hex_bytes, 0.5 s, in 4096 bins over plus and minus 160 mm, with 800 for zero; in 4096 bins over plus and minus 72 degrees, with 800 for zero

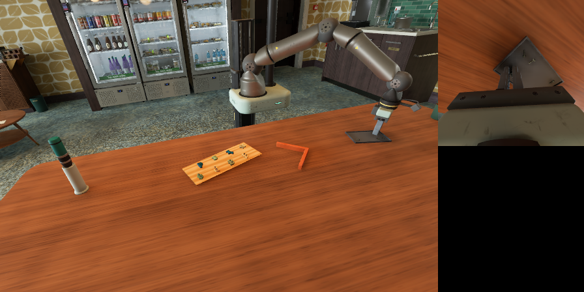R 664 506 854, -6 100 5, -68 0 -74, 6. Base. Camera 522, -4 53 85, 100 8 0

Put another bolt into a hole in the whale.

6FC9215CC83C82A7F0F40800800800
